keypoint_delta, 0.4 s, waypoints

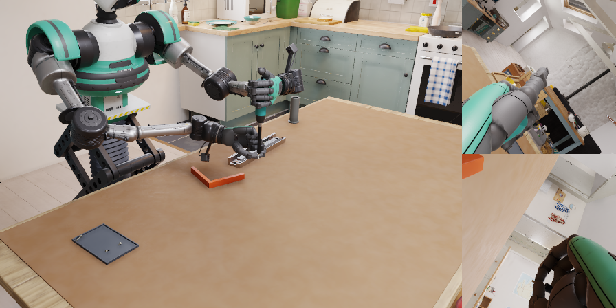R 92 532 1175, 53 19 -82, 84 0 54, 0, tips 18 40 107, 19 52 108, 7 45 63, -10 43 56, -22 42 51. L 30 312 1171, -98 -4 -20, -20 2 98, 0, tips 65 -96 79, 21 -46 81, 5 -43 81, -11 -37 77, -29 -51 78. Base. Camera 658, 0 41 91, 100 -1 0

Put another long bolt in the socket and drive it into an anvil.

R498500500t502515492i504483485m500500500r500500500l501499501 L500499500499502500499502500t500500500i500500497m500500496r500499496l500500500
